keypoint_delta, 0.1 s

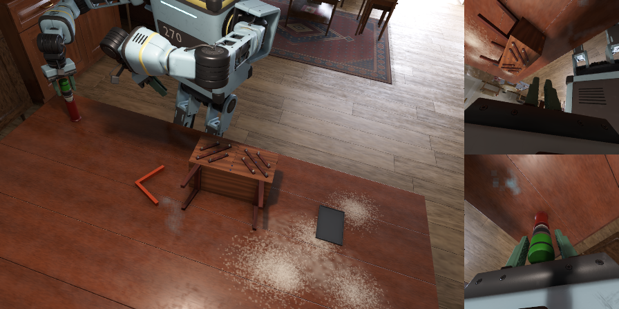R -609 861 1121, 0 100 1, -73 0 -68, 52. L -171 671 908, 59 80 7, -18 5 98, 12. Base. Camera 1019, 7 73 69, 100 -9 0

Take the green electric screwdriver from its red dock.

R500516501500500498500500498 L500500500 B500500500
